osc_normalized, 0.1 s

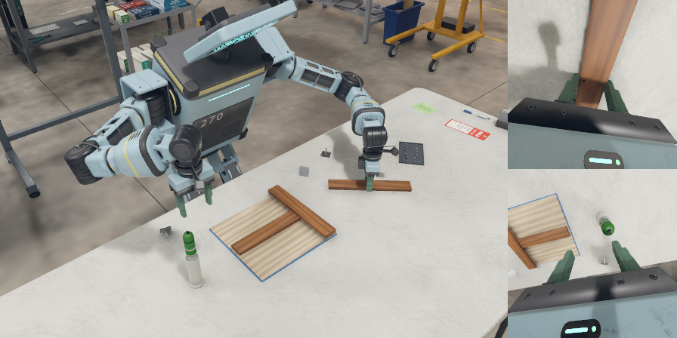R 473 -345 281, 0 0 -100, -3 -100 0, 70. L 512 349 15, 0 0 -100, 73 -68 1, 46. Base. Camera 1349 -780 1122, -65 47 -60, 61 79 -4

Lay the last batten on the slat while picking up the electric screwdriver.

[0.024, -0.063, -0.026, 0.000, 0.001, -0.088, -0.27, 0.000, 0.000, 0.000, 0.000, 0.000, 0.000, 0.34, 0.000, 0.000, 0.000]
